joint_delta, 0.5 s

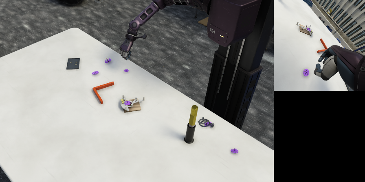R joints -29 71 -2 84 121 -29 -69, 353 -444 98, 8 4 -100, 89 45 8, 1, tips 15 29 90, 15 50 92, 6 36 62, -8 34 55, -18 33 50. Torso joints 765. Base. Camera 1167 809 1164, -43 -61 -66, -82 57 1

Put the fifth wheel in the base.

R608451432416466475503501t500500500i500500500m500500500r500500500l500500500 B500500500
